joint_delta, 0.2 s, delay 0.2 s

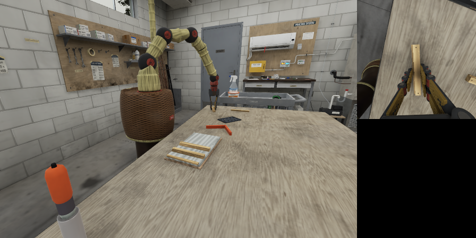R joints -56 38 35 74 0 32 125, 380 518 782, 0 0 -100, 94 35 0, 22. Torso joints 261. Base. Camera 716 -966 1141, -41 86 -29, 91 42 -3

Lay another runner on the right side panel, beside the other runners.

R500498502502499494502494
